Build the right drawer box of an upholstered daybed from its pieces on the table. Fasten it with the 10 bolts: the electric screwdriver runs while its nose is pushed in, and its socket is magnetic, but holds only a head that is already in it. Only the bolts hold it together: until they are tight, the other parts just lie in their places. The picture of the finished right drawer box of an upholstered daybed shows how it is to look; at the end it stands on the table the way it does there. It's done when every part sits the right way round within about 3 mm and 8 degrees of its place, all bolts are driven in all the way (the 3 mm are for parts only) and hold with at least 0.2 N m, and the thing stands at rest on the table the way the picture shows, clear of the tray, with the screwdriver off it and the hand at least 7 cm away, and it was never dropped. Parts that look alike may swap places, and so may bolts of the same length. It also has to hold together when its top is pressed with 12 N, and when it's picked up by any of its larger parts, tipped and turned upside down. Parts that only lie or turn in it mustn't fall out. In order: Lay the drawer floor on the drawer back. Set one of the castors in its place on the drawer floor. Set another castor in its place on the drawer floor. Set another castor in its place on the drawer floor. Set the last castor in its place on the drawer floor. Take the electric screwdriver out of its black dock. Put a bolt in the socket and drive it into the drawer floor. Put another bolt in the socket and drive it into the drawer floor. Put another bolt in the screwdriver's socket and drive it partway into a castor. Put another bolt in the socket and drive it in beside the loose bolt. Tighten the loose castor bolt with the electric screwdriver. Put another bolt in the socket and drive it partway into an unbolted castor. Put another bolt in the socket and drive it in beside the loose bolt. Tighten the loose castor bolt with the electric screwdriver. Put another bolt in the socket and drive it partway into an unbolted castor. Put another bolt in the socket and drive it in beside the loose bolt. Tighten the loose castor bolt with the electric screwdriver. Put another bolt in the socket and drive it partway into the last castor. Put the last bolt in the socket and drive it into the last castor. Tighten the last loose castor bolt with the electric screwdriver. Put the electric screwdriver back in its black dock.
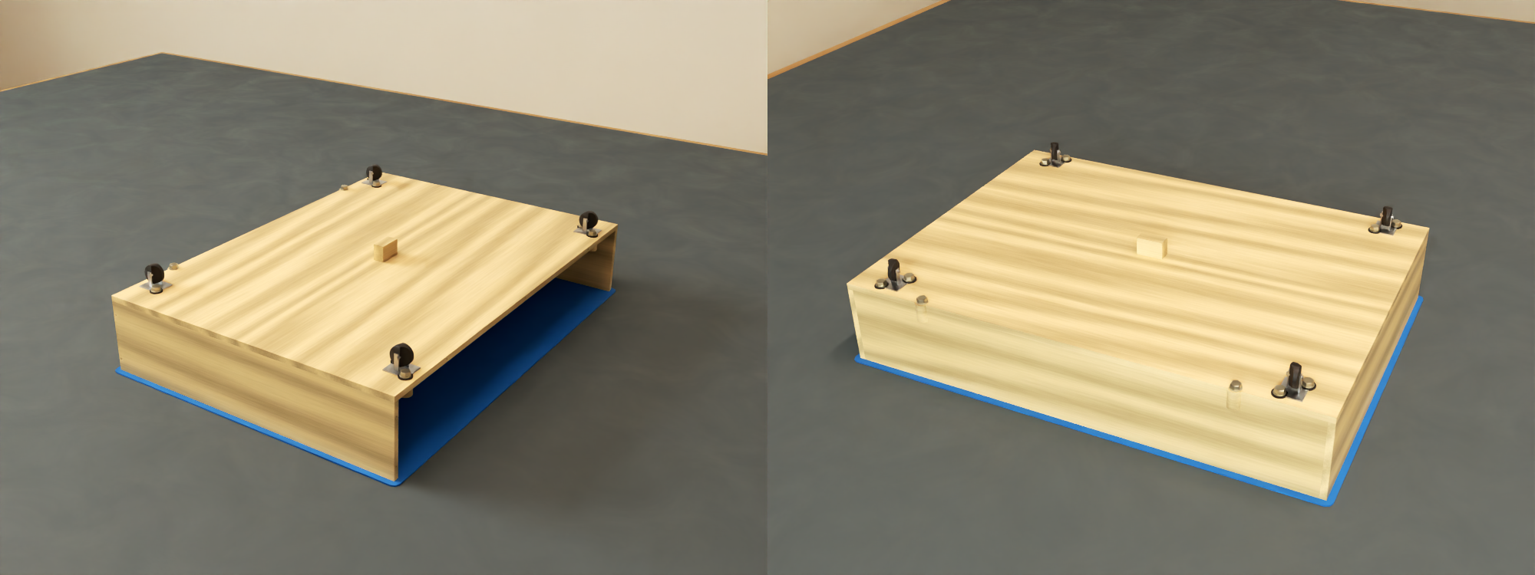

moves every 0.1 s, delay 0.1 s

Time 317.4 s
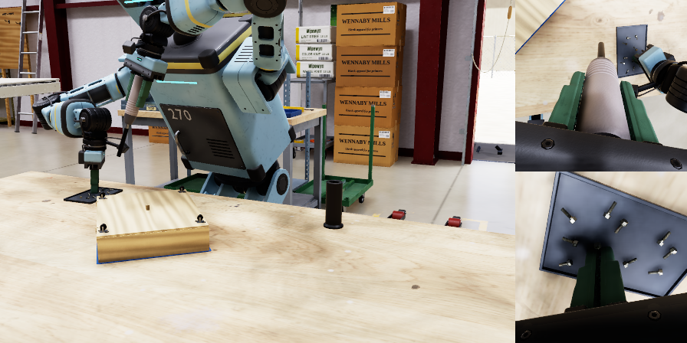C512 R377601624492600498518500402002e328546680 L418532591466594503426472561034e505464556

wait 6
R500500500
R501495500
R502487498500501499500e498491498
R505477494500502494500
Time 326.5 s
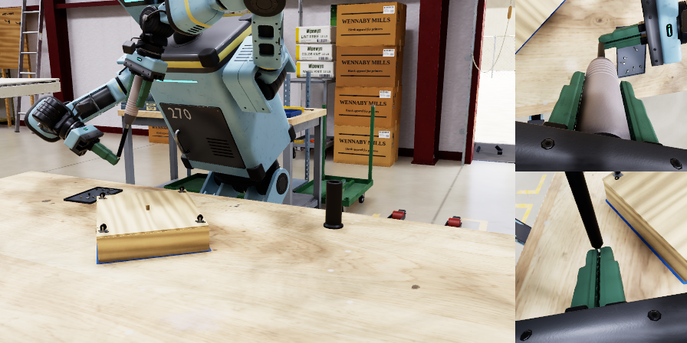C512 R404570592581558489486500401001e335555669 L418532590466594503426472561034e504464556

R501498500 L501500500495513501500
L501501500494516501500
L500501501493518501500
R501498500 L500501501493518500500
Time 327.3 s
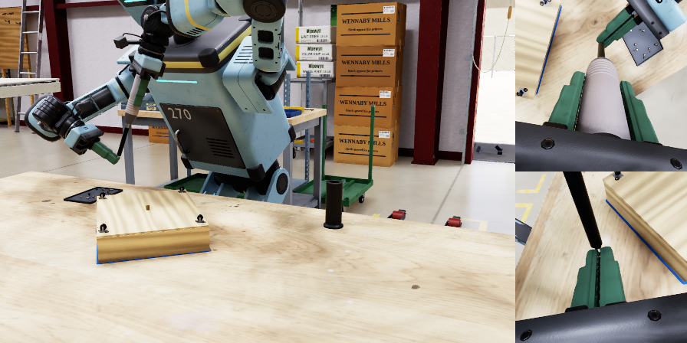C512 R404570592580558489486500401002e335555669 L418532591465594503464484592034e505467554

L499501500494518501500
L499501500494518501500
L499501500494517501500
L500501500494517501500
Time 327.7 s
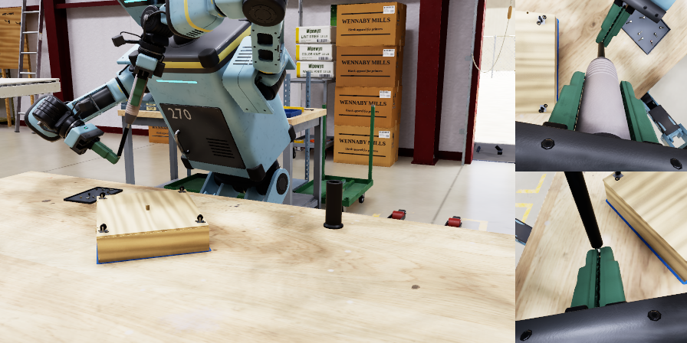C512 R405569592581558489487500401002e335555669 L418532591465594503490493599034e504469552

L500500500495516501500
L500500501499504500500
R500499500 L500500501504490500500e499500500
L500500501506484499500
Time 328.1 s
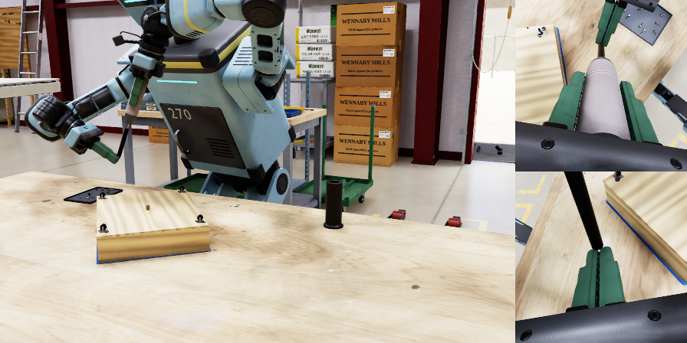C512 R405569592581558489487500401001e335555669 L418532591465593503502498600034e504470551

L500500500507483499500
R500500500 L500500500505489499500
R500501500
hold
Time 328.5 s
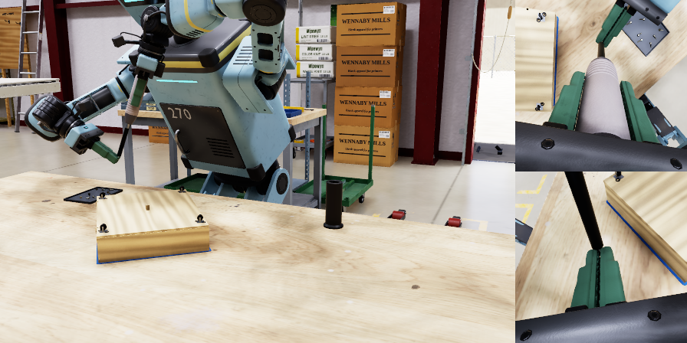C512 R405569592581558489487500401001e335555669 L418532591465594503483490598034e504469552

L500500501500500500500
hold
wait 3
R499501500
hold
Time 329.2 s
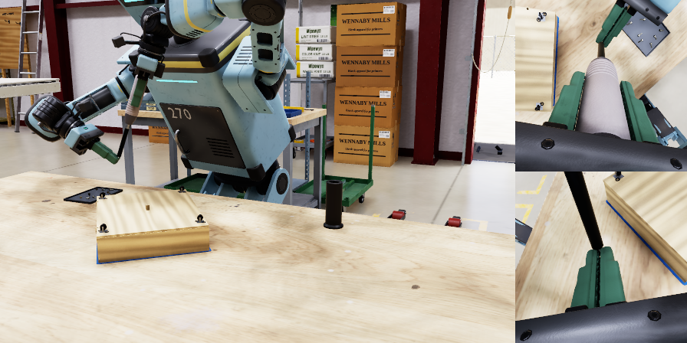C512 R405570592581558489487500401001e335555669 L418532591465594503482491598034e504469552

R499502500
hold
hold
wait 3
R500500500 L501498500500501500500
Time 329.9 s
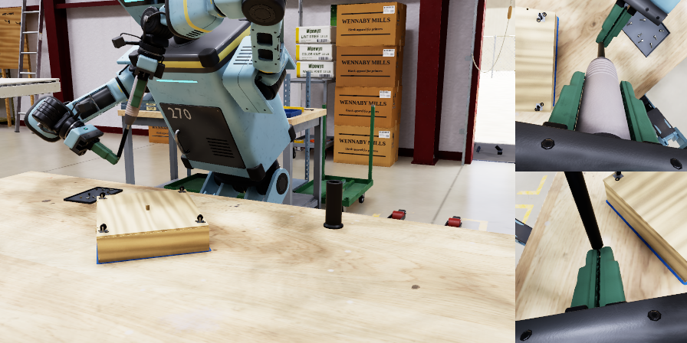C512 R404570592581558489487500401001e335555669 L418532591465594503482491598034e504469552

R501498500 L501498500499505500500
R501497500 L500498500498506500500
L500499500499504500500
hold
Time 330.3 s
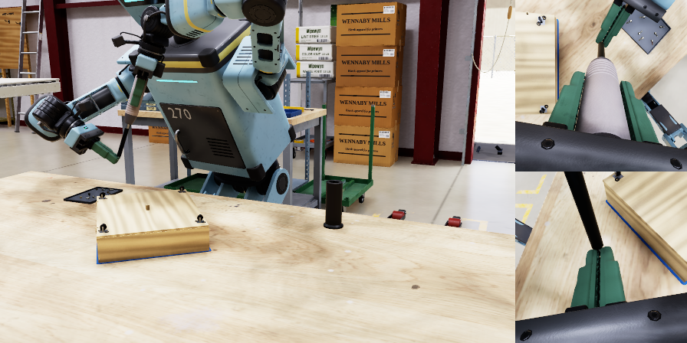C512 R405569592581558489486500401001e335555669 L418532591465594503488493599034e504469552

hold
hold
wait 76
R500499500500500500515
R501500500500500500509
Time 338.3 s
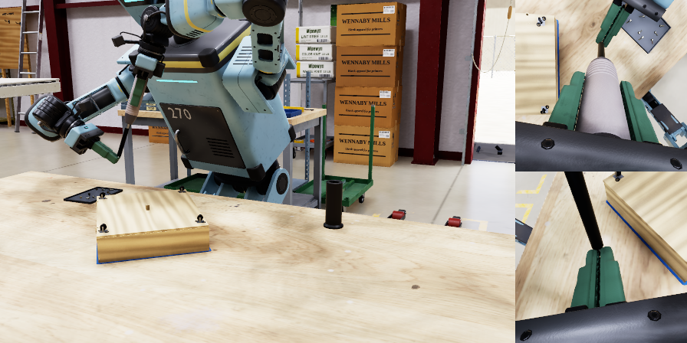C512 R405569592581558489487500401003e335555669 L418532591465594503489493599034e504470552

hold
R497502501
R493502502
R485505506
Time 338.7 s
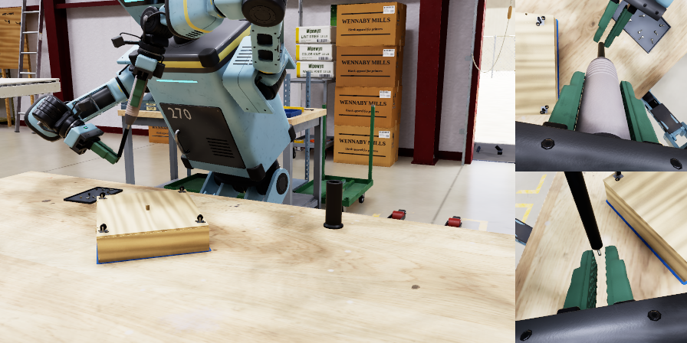C512 R404570593581558489487500401010e335555669 L418532591465594503489492599034e504470552

R477508512
R473509516
R473509518
R479508515
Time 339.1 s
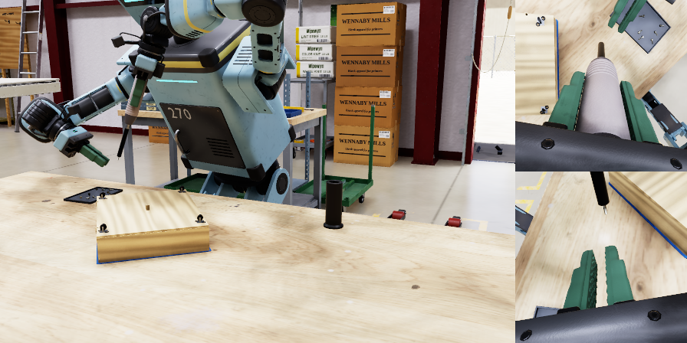C512 R394573598581558489486500401010e333555676 L418532591465594503489492599034e504470552

R486505509
R493502505
hold
hold
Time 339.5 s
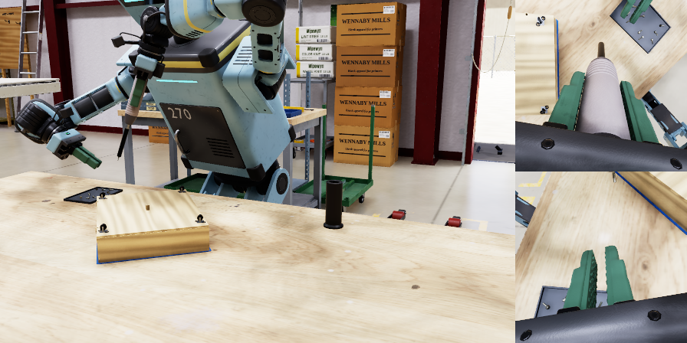C512 R388575602581558489487500401010e331555683 L418532591465594503489492599034e504470552

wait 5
L501499498
L503498494500499500500
L505497490500498500500
L508496486500497501500
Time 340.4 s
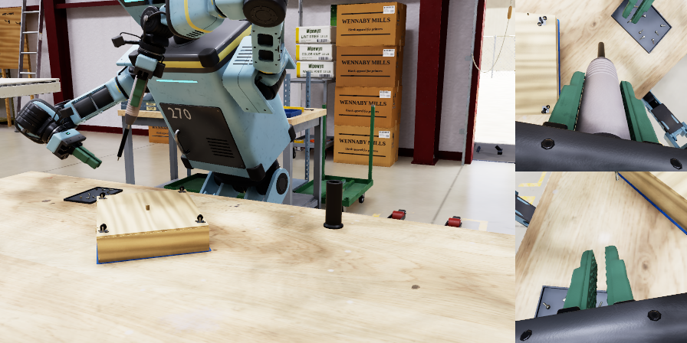C512 R388575602581558489487500401010e331555683 L419532589465594503488493599034e505470552

L511496482500496500500e520500502
L514495478500495500500e523498504
L516492475500495500500e528499505
L520491472500494500500e532501506
